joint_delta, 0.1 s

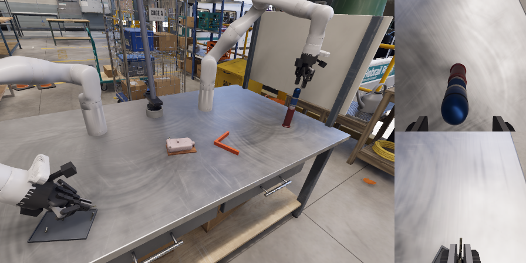R joints -54 73 -59 67 19 74 101, 582 -437 77, -2 64 -77, 100 3 0, 6. L joints -60 36 -43 74 24 79 138, 472 635 264, 0 0 -100, 87 -50 0, 63. Camera 1053 -381 554, -71 47 -52, 52 85 6

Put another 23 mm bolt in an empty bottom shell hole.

R497413510640501383400499
